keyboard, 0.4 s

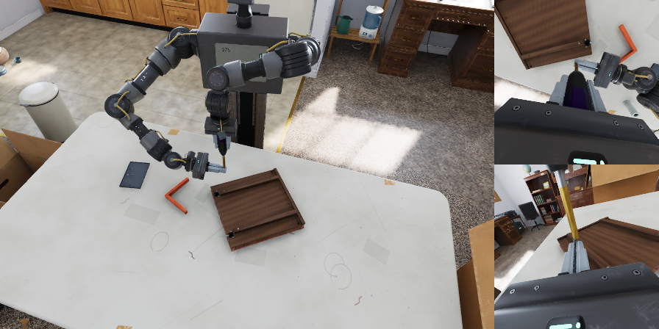R -89 1038 852, 99 13 -11, -11 0 -99, 2. L -85 883 845, 1 100 0, -99 1 11, 33. Base. Camera 1166, 1 76 65, 100 -1 0

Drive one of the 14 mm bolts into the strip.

R> z2 L> d4 f5 w4 x33
